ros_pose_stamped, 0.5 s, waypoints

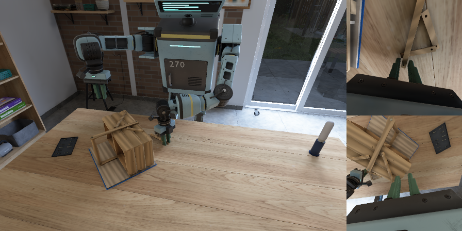R 498 -342 1062, 0 0 -100, 7 -100 0, 21. L 449 -40 786, 4 7 -100, -85 52 0, 21. Base. Camera 1213 162 1468, -82 -18 -54, -21 98 0
right_pose: {position: {x: 0.4985, y: -0.3417, z: 1.0624}, orientation: {x: 0.999, y: 0.035, z: 0.001, w: 0.001}}
right_gripper: {position: 0.0206}
left_pose: {position: {x: 0.4492, y: -0.0401, z: 0.7858}, orientation: {x: -0.488, y: 0.872, z: 0.021, w: 0.036}}
left_gripper: {position: 0.0210}
base: {forward: 0.0000, left: 0.0000, turn_left: 0.000}

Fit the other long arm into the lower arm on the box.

right_pose: {position: {x: 0.4983, y: -0.3414, z: 1.0622}, orientation: {x: 0.999, y: 0.035, z: 0.001, w: 0.000}}
left_pose: {position: {x: 0.4491, y: -0.0402, z: 0.7860}, orientation: {x: -0.488, y: 0.872, z: 0.021, w: 0.037}}
left_gripper: {position: 0.0096}
